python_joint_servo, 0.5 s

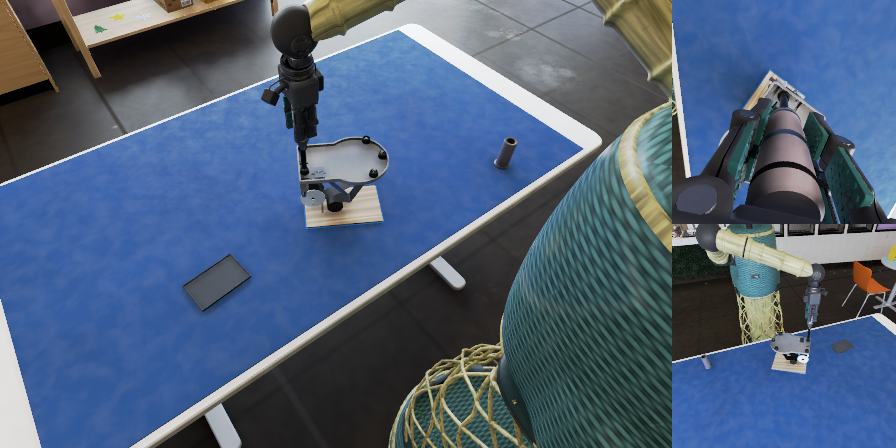R joints 116 -3 68 87 -68 -71 -8, 675 280 356, 11 -3 -99, 99 1 11, 34. Torso joints 732. Base. Camera -41 544 981, 55 -27 -79, -44 -90 0
arm.servo_j([2.022, -0.058, 1.186, 1.526, -1.192, -1.238, -0.140])
arm.gripper.move(0.034)
torso.move(0.732)
base.move(0.000, 0.000, 0.000)

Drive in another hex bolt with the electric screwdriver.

arm.servo_j([2.028, -0.061, 1.182, 1.527, -1.198, -1.236, -0.136])
arm.gripper.move(0.000)
